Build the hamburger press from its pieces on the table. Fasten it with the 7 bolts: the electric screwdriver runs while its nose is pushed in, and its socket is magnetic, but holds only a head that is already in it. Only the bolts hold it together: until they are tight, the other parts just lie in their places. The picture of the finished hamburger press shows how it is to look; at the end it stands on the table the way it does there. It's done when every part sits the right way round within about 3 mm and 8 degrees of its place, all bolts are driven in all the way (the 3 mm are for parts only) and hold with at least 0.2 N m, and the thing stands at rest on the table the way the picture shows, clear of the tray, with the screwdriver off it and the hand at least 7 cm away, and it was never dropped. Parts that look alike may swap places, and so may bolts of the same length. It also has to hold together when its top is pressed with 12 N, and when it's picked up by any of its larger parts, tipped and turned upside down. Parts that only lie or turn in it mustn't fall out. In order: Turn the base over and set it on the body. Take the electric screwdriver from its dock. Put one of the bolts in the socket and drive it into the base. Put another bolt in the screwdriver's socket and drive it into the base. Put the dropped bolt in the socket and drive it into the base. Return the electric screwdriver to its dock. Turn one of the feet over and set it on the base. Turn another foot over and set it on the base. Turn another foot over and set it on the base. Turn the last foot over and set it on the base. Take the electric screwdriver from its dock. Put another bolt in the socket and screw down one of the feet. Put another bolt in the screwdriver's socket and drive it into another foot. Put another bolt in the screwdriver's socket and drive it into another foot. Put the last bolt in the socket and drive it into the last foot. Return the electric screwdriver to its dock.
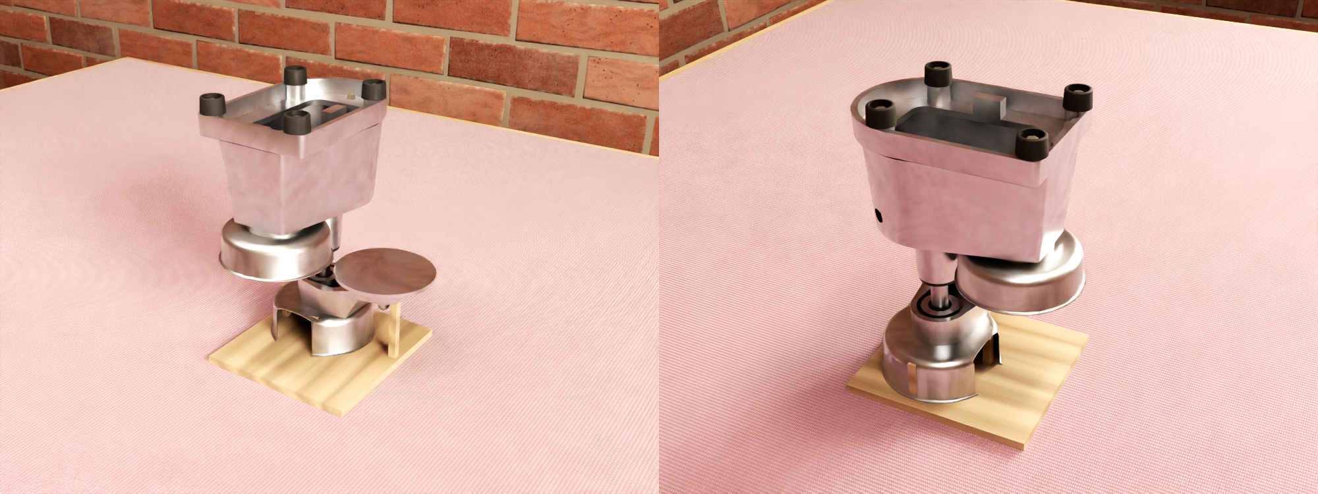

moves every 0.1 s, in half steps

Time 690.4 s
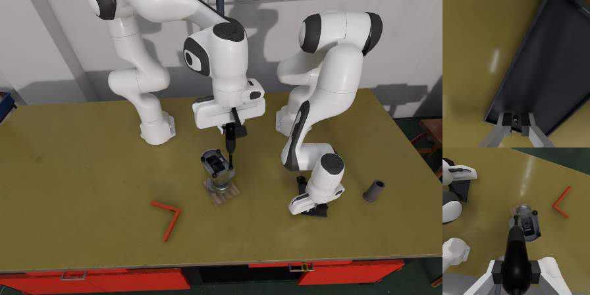C547 R501624382500600499404499472032e419556470 L578718364500600499594500535007e580574428

hold
hold
hold
L500500500500500500497
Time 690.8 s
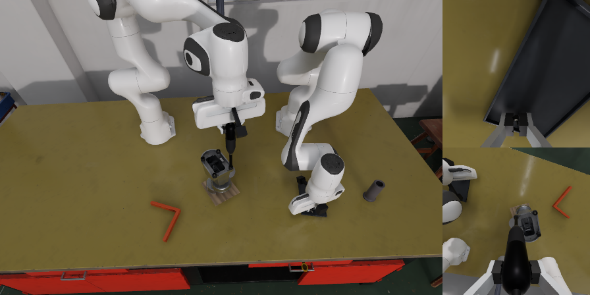C547 R501624382500600499404499472032e419556470 L578718364500600499594500535006e580574428

hold
R500508502 L500500500500500500504
hold
L500500504
